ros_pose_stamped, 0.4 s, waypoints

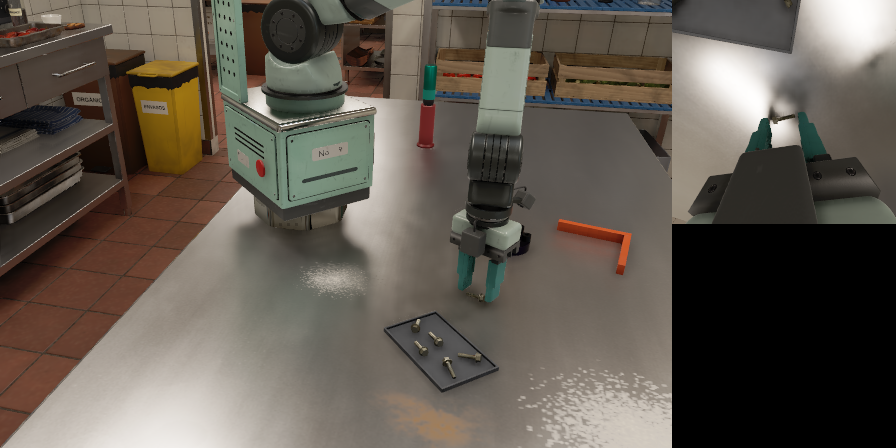R 85 -442 782, 0 0 -100, -26 97 0, 40. Camera -540 -1012 1318, 47 76 -46, 85 -53 0
pose: {position: {x: 0.0851, y: -0.4419, z: 0.7821}, orientation: {x: -0.131, y: 0.991, z: -0.001, w: 0.001}}
gripper: {position: 0.0396}

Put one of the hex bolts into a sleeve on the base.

pose: {position: {x: 0.0845, y: -0.4426, z: 0.7892}, orientation: {x: -0.194, y: 0.981, z: 0.004, w: 0.026}}
gripper: {position: 0.0206}
